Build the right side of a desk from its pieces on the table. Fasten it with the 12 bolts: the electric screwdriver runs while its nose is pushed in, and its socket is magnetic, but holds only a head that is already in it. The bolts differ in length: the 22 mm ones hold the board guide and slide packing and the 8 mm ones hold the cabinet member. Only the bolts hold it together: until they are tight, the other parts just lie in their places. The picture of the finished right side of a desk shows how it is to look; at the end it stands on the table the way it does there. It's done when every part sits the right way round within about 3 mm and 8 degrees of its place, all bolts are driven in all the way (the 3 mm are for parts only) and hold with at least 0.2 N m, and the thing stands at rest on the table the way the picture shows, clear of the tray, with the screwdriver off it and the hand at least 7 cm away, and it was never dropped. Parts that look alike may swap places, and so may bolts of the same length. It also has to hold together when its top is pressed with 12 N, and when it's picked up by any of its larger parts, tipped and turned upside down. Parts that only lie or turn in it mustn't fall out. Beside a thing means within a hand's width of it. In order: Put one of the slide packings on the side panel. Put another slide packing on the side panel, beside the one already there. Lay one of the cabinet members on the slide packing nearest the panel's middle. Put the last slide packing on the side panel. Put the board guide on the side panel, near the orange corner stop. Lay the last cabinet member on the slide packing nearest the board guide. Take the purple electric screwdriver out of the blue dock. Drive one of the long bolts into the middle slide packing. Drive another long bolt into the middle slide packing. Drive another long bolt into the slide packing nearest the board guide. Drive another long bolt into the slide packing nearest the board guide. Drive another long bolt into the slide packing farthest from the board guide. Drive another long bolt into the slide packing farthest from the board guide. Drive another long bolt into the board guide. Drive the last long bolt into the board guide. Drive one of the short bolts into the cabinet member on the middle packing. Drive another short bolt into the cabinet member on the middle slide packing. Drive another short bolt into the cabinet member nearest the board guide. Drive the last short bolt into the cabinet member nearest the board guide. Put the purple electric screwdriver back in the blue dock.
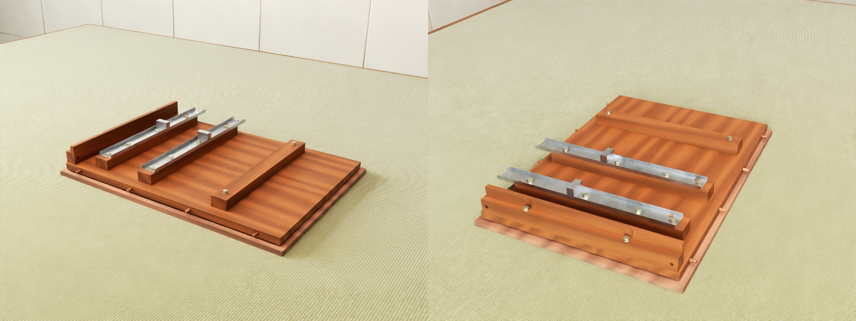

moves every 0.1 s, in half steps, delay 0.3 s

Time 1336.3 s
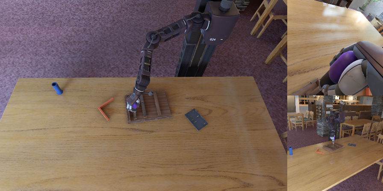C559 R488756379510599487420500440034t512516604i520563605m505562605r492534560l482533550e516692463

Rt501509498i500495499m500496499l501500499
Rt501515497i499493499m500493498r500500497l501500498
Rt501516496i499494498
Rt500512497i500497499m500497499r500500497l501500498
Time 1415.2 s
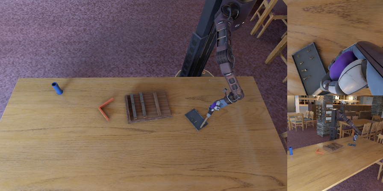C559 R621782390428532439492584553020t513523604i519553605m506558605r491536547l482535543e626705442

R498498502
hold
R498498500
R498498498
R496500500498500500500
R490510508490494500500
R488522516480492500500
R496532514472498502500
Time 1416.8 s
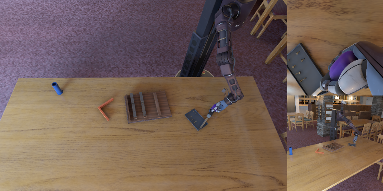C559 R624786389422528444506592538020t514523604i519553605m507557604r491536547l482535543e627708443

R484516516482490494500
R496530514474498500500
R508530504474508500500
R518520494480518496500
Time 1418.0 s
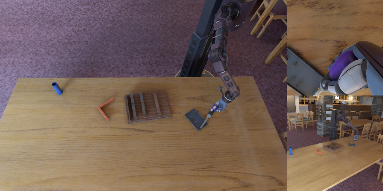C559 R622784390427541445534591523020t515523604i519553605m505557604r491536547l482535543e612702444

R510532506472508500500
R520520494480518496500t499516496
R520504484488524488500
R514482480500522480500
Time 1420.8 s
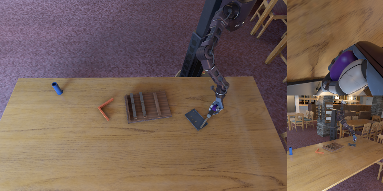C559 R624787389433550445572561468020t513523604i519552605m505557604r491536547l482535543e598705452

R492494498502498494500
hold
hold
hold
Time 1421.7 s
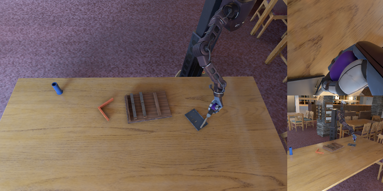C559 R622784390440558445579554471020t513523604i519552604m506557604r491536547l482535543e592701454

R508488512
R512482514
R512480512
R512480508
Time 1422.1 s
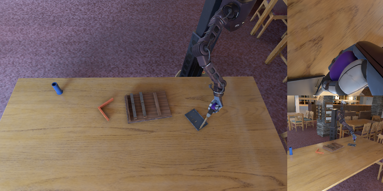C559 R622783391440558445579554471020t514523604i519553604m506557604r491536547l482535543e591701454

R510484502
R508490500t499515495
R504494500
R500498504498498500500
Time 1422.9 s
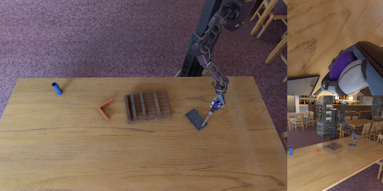C559 R625779392441558444579554472020t514523604i519553604m506557604r491536547l482535543e590699455

hold
Ri499496499
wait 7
Ri500496499
hold
hold
Rt498515496
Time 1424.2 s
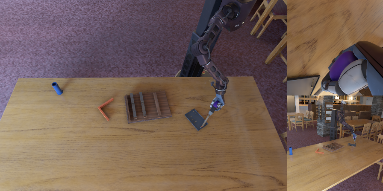C559 R625780392441558444579554472020t514523604i519553605m506557604r491536547l482535543e590699455

hold
hold
Rt499516495
hold
hold
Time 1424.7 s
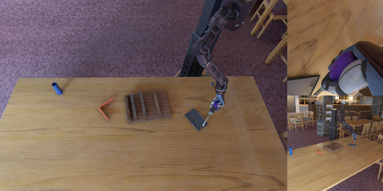C559 R625780392441558444579554472020t513523604i519553605m506558605r491536547l482535543e590699455

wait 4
Rt500516496
hold
hold
Rt500515495
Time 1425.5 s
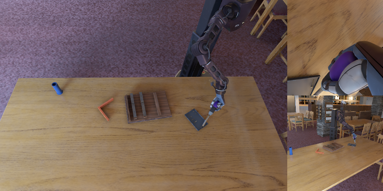C559 R625780392441558444579554472020t513523604i519553605m506558605r491536547l482535543e590699455

hold
hold
hold
hold
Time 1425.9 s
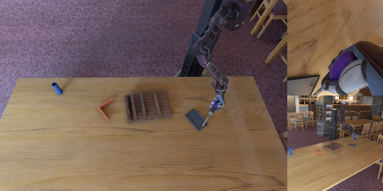C559 R625780392441558444579554472020t513523605i519553605m506558605r491536547l482535543e590699455

hold
hold
hold
Rm499488495
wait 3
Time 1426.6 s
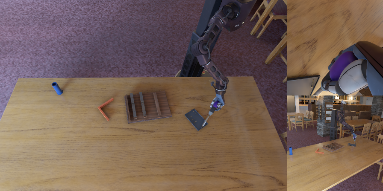C559 R625780392441558444579554472020t513523604i519553605m506558605r491536547l482535543e590699455

hold
hold
hold
hold
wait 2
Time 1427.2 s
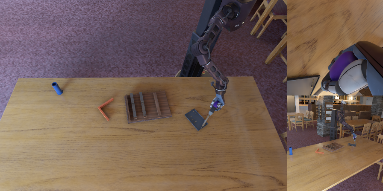C559 R625780392441558444579554472020t514523604i519553605m505558604r491536547l482535543e590699455

hold
hold
hold
hold
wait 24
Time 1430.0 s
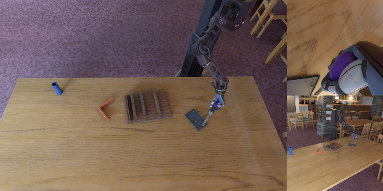C559 R625780392441558444579554472020t514523604i519553605m505558604r491536547l482535543e590699455

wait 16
R502490502500502496500
R502484500500506490500
R498476498500508482500
R496470496500510476500
R496462494500514470500
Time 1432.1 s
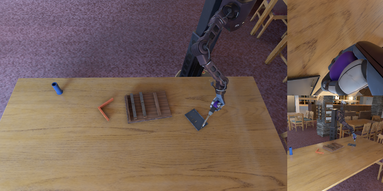C559 R625778392442560445581551471020t514523604i519553605m505558604r491536547l482535543e590699455

R496458494499516466500
R496456494499518464500
R494458492499518466500
R494460492499520466500
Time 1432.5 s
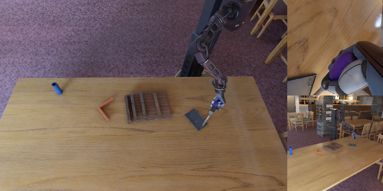C559 R624773391448569449585538465020t514523604i519553605m505557604r491536547l482535543e585695458

R494458490501522466500
R492458490501522466500t499516495
R492458488502522468500
R490462488502524468500
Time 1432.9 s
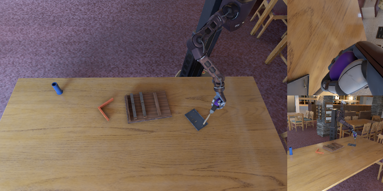C559 R623766389460580455587518453020t514523604i519553605m505557604r491536547l482535543e580691461

R492462486504524468500
R492462486504526470500
R494462486506524472500
R490462484508524472500t498516495
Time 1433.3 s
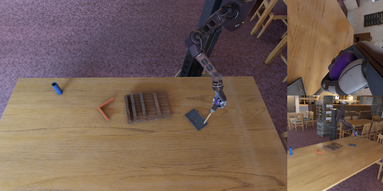C559 R622759387472588462580500440020t514523604i519553605m505557604r491536547l482535543e578689464

R486462482510524472500
R486462480512524474500
R486462478514524474500
R486462478514522476500
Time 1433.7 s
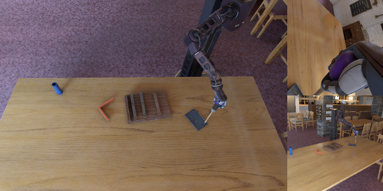C559 R620752383485594470568488428020t513523604i519553605m505557604r491536547l482535543e576687465

R488466478516522478500
R486466478516522478500t500516495
R484468478516524478500
R484468478516524480500
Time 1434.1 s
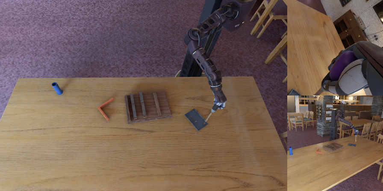C559 R617745379499598482552485416020t513523604i519553605m505557604r491536547l482535543e577686464

R484470476518524480500
R482472474520524480500
R482474476518524482500
R488478480516522486500e524496478
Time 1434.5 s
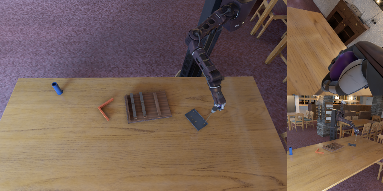C559 R614740375510599492538489408020t513523604i519553605m505557604r491536547l482535543e579687462

R490482484514518490500
R492486490510512492500
R496492494506508496500
R498494498502504498500
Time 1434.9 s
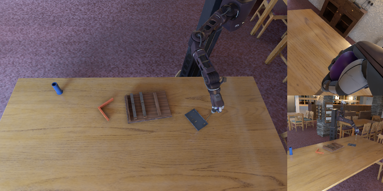C559 R611736370521598502522497403020t513523604i519552604m505557604r491536547l482535543e584686458

hold
hold
hold
hold
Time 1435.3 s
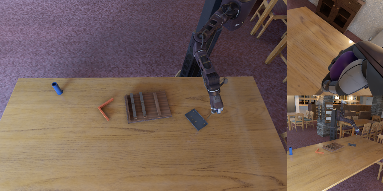C559 R610735368525597504517500401020t513523604i519552604m505557604r491536547l482535543e585687456

hold
hold
hold
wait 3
Ri499497499
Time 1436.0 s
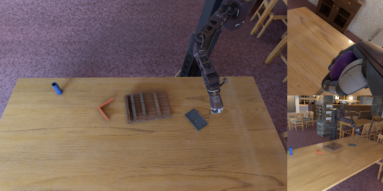C559 R610735368525597504517500402020t513523604i519552604m505557604r491536547l482535543e585687456

Rt501516495
hold
hold
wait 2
Rt500516495
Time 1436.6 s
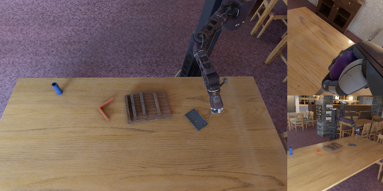C559 R610735368525597504517500402020t513523604i519553604m505557604r491536547l482535543e585687456

hold
hold
hold
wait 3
B500500498
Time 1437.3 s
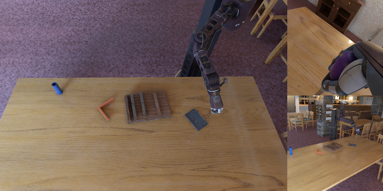C559 R610735368525597504517500402020t513523604i519553604m505557604r491536547l482535543e585687456

B500500490
B500500477
B500500462
B500500449
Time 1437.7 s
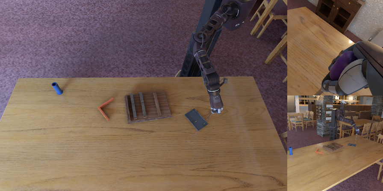C559 R609735369525597504517500401020t513523604i519553604m505557604r491536547l482535543e584687457

B500500439
B500500431
B500500427
B500500426
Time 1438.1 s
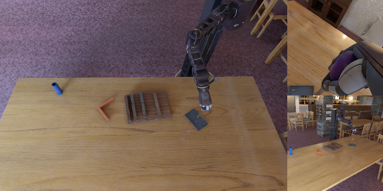C559 R587735376525597501505500400020t513523604i519553604m505557604r491536547l482535543e572687469

B500500428
B500501433
B500501441
B500500453
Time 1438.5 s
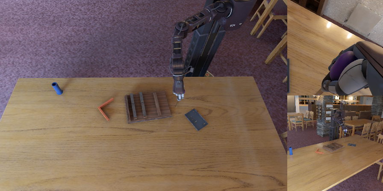C559 R547735399525597495481500402020t513523604i519553604m505557604r491536547l482535543e556687490

R504496502 B500500466
B500500481
hold
hold
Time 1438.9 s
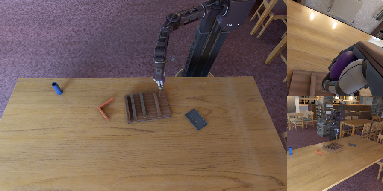C559 R527735417524597491467500406020t513523604i519553604m505557604r491536547l482535543e548687505

hold
hold
Ri500498499
hold
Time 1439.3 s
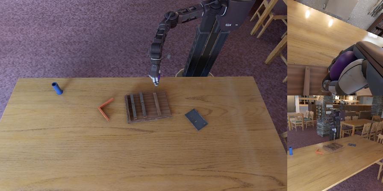C559 R525735418524597491466500406020t513523604i519553604m505557604r491536547l482535543e548687507

hold
hold
hold
hold
hold
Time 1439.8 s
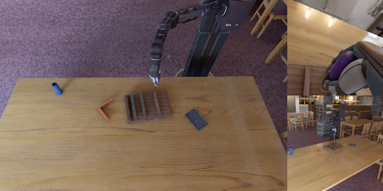C559 R525735418524597491466500406020t513523604i519553604m505557604r491536547l482535543e548687507

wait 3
R502498506500496500500
R500498512500492500500
R498500522500486500500
R496500528500482500500
R497502536500478500500
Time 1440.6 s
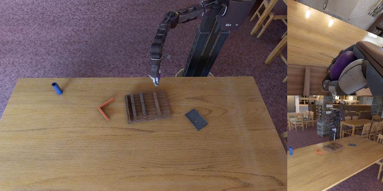C559 R525735419524597492467500406020t513523604i519553604m505557604r491536547l482535543e547687507

R495506538500476500500
R497516538500476500500
R496524532500480500500
R498532524500486500500
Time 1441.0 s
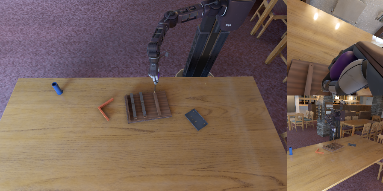C559 R524736425525597495481500402020t513523604i519553604m505557604r491536547l482535543e547687510

R500534516500490500500
R502530508
R502520502
R502508500
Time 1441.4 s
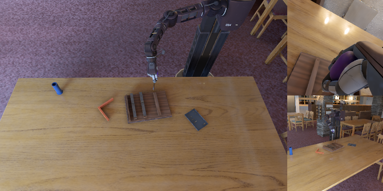C559 R523742430526597498492500400020t513523604i519553604m505557604r491536547l482535543e546689511

hold
hold
Rt499516495
hold
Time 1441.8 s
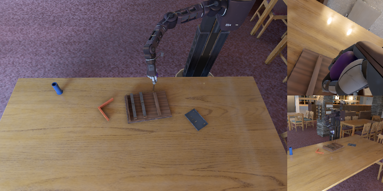C559 R523746430526597498493500400020t513523604i519553604m505557604r491536547l482535543e547690510

hold
Rt500516495
Ri500498500
hold
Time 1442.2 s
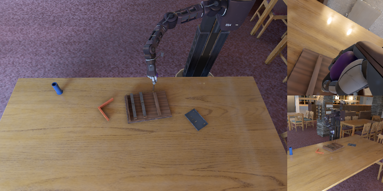C559 R523746430526597498493500400020t513523604i519553604m505557604r491536547l482535543e547690510

hold
hold
R504498502
hold
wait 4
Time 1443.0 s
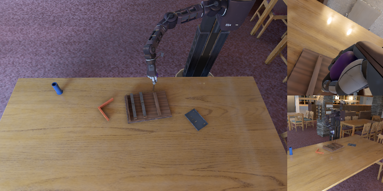C559 R523746430526597498493500400020t513523604i519553605m505557604r491536547l482535543e547690510

hold
hold
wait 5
Rt501516495
hold
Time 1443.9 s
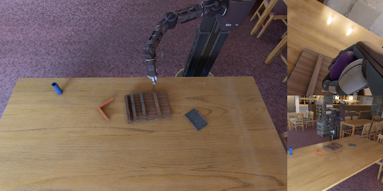C559 R523746430526597498493500400020t513523604i519553605m505557604r491536547l482535543e547690510

hold
Rt500516495
hold
hold
hold
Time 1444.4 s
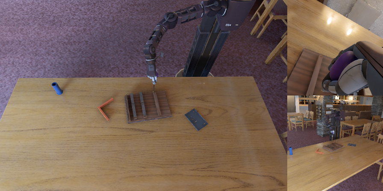C559 R523746430526597498493500400020t513523604i519553605m505557604r491536547l482535543e547690510

hold
hold
hold
hold
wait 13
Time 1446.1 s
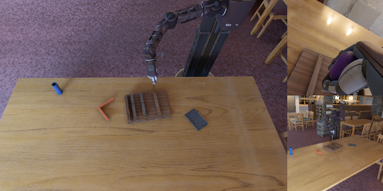C559 R523746430526597498493500400020t513523604i519553605m505557604r491536547l482535543e547690510

hold
Ri499497499
hold
hold
Ri500498499
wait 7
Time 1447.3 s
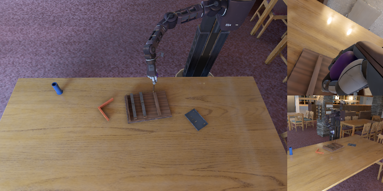C559 R523746430526597498493500400020t513523604i519553604m505557604r491536547l482535543e547690510

hold
Rt499516495
hold
hold
Rt500516495
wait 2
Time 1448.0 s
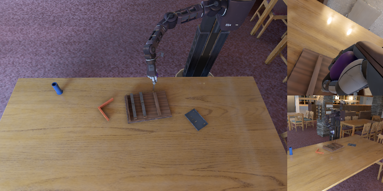C559 R523746430526597498493500400020t513523604i519553604m505557604r491536547l482535543e547690510

hold
hold
hold
hold
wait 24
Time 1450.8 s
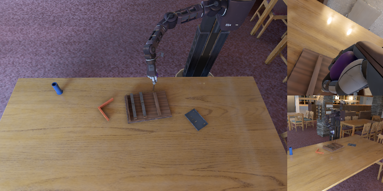C559 R523746430526597498493500400020t513523604i519553604m505557604r491536547l482535543e547690510

hold
hold
hold
hold
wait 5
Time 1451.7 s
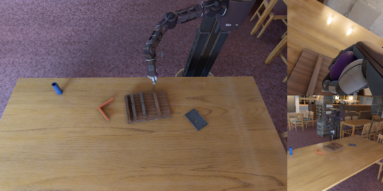C559 R523746430526597498493500400020t513523604i519553604m505557604r491536547l482535543e547690510

R504496500
R508496498
R512498494
R514500494500500500500
R514500492
R512500492t501516495
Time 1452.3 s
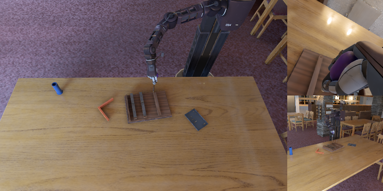C559 R524746429526597498493500400020t513523604i519553604m505557604r491536547l482535543e547690510

R510498494
R508498498
R504498500500500500500t500516495
hold
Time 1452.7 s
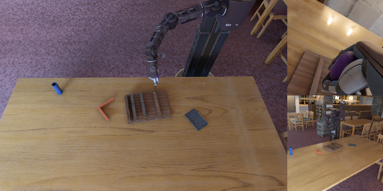C559 R526747427526597498493500400020t514523604i519553604m505557604r491536547l482535543e547690509

hold
hold
hold
hold
